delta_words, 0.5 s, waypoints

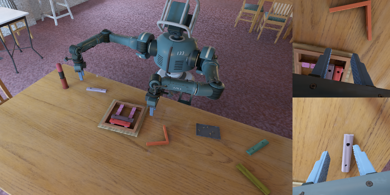R -440 819 1112, 1 100 0, -11 0 99, 46. L 60 776 742, -1 100 0, -30 0 -95, 39. Base. Camera 1718, 2 67 74, 100 -3 0

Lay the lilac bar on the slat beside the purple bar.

R left 1 down 89 away 27 cw 16 L right 128 up 50 near 54 cw 3 B500500500
